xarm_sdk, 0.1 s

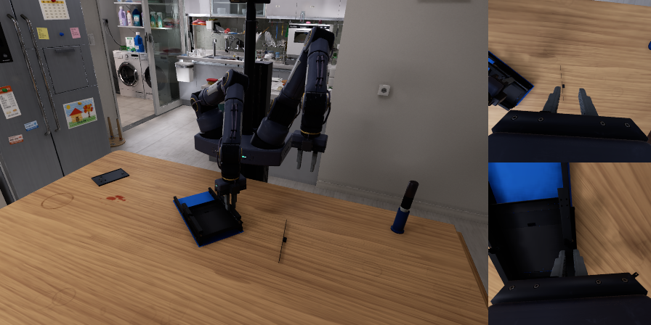R 475 132 68, 1 0 -100, -77 64 0, 14. L 404 386 263, 0 0 -100, 0 100 0, 35. Base. Camera 1300 501 723, -83 -32 -46, -37 93 3
right.set_servo_cartesian([475.2, 132.3, 68.4, -179.8, 0.4, -129.5])
right.set_gripper_position(110)
left.set_servo_cartesian([404.2, 385.8, 262.8, -179.9, -0.2, 179.8])
left.set_gripper_position(272)
base.move(0.0, 0.0, 0.0)

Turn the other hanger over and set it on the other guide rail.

right.set_servo_cartesian([475.2, 132.5, 66.4, -179.7, 0.4, -129.5])
right.set_gripper_position(3)
